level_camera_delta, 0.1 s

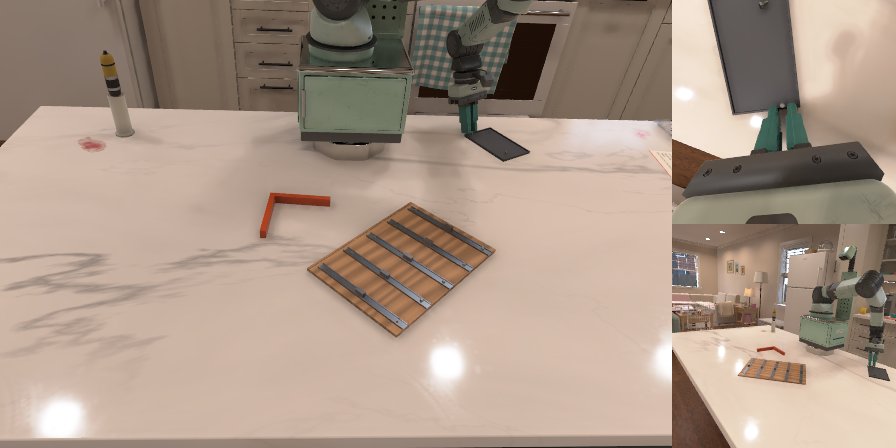R 393 633 1232, 19 94 -27, -84 1 -54, 13. Camera 649, 3 62 78, 100 -4 0

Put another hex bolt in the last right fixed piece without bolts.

R501499497505490504501
